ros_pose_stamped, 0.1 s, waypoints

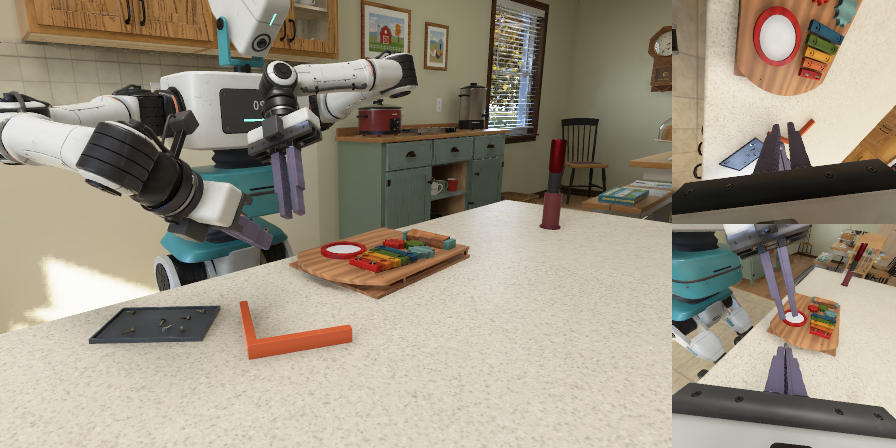R 475 -219 102, -28 78 -55, 94 33 -1, 2. L 444 -136 132, 49 -27 -83, 82 46 34, 14. Base. Camera 1026 -543 283, -73 63 -25, 66 75 -2
right_pose: {position: {x: 0.4755, y: -0.2189, z: 0.1020}, orientation: {x: -0.513, y: -0.716, z: -0.269, w: 0.389}}
right_gripper: {position: 0.0018}
left_pose: {position: {x: 0.4441, y: -0.1364, z: 0.1320}, orientation: {x: 0.517, y: 0.804, z: 0.021, w: 0.291}}
left_gripper: {position: 0.0140}
base: {forward: 0.0000, left: 0.0000, turn_left: 0.000}

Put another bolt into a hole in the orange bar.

right_pose: {position: {x: 0.4782, y: -0.1934, z: 0.1044}, orientation: {x: -0.409, y: -0.762, z: -0.346, w: 0.363}}
right_gripper: {position: 0.0028}
left_pose: {position: {x: 0.4447, y: -0.1363, z: 0.1321}, orientation: {x: 0.517, y: 0.804, z: 0.021, w: 0.291}}
base: {forward: 0.0000, left: 0.0000, turn_left: 0.001}
